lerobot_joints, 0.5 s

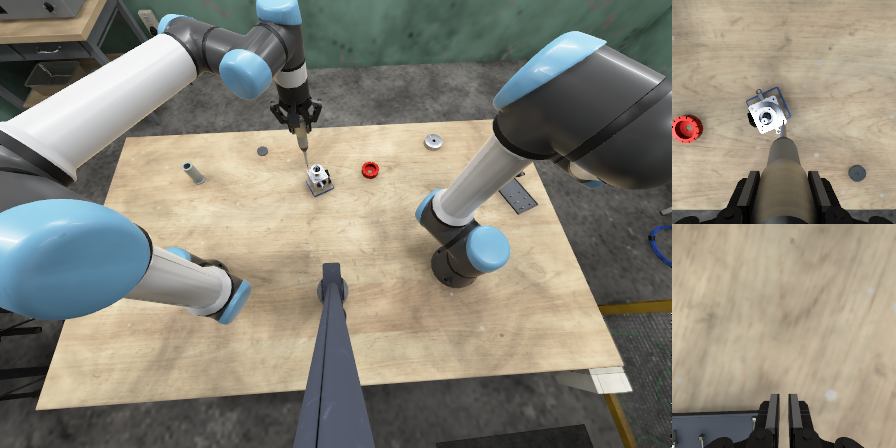R joints -56 1 132 124 88 14, 379 -633 71, -6 15 -99, 94 34 0, 7. L joints 29 0 96 97 90 29, 429 66 301, 0 0 -100, 0 100 0, 37. Camera -103 -4 839, 38 -2 -92, -6 -100 0
{"right_j1.pos": -55.8, "right_j2.pos": 0.6, "right_j3.pos": 131.9, "right_j4.pos": 123.7, "right_j5.pos": 88.0, "right_j6.pos": 14.3, "right_grip.pos": 8, "left_j1.pos": 28.7, "left_j2.pos": 0.5, "left_j3.pos": 96.4, "left_j4.pos": 97.1, "left_j5.pos": 90.1, "left_j6.pos": 28.6, "left_grip.pos": 44}

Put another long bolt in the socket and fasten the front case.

{"right_j1.pos": -60.7, "right_j2.pos": 1.9, "right_j3.pos": 135.8, "right_j4.pos": 137.7, "right_j5.pos": 89.9, "right_j6.pos": 9.9, "right_grip.pos": 11, "left_j1.pos": 28.8, "left_j2.pos": 0.5, "left_j3.pos": 96.3, "left_j4.pos": 97.0, "left_j5.pos": 90.1, "left_j6.pos": 28.6, "left_grip.pos": 33}
